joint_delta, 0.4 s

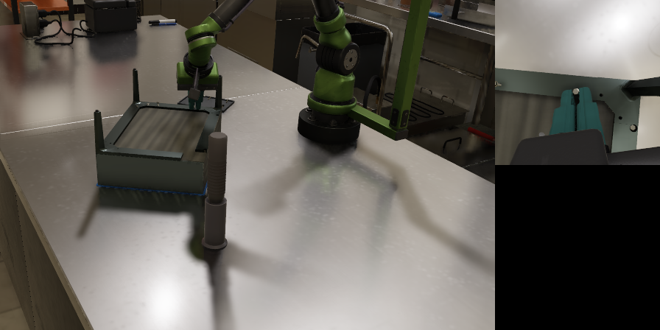R joints -10 26 -13 108 -46 71 106, 363 -102 104, -18 -47 -87, -93 36 0, 6. Camera 977 1098 604, -49 -75 -44, -85 52 5

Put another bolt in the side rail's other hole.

R500506501502502492506494
